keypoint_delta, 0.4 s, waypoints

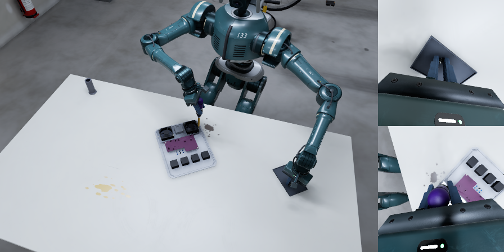R 59 945 854, 39 92 -12, -30 0 -95, 32. L 471 1119 547, 0 100 0, -72 0 70, 13. Base. Camera 1136, 0 78 62, 100 0 0

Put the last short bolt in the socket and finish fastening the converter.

R500489500491500469510500530 L493488498500501497500500497
